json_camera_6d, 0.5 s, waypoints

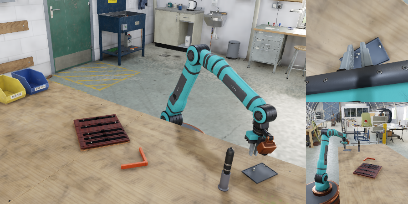R 505 256 1370, -8 90 44, 98 0 18, 16. Base. Camera 858, 5 -90 -43
{"arm": {"position": [0.505, 0.256, 1.370], "rotation": [-0.159, -0.445, 0.881, 0.984, -0.001, 0.177], "gripper": 0.016}, "base": [0.000, 0.000, 0.000]}

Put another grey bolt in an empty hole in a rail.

{"arm": {"position": [0.569, 0.291, 1.357], "rotation": [-0.488, -0.416, 0.767, 0.869, -0.155, 0.469], "gripper": 0.016}, "base": [0.000, 0.000, 0.000]}
